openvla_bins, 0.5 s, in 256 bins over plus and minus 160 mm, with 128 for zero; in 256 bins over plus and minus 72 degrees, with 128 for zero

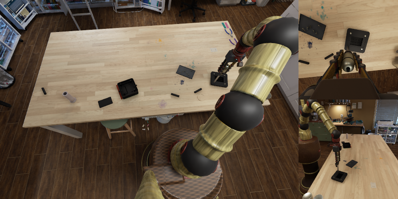R 537 -208 970, 0 42 91, 100 -1 0, 32. Base. Camera 975, 0 -42 -91

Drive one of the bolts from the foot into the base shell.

124 122 113 129 128 129 0 128 128 128
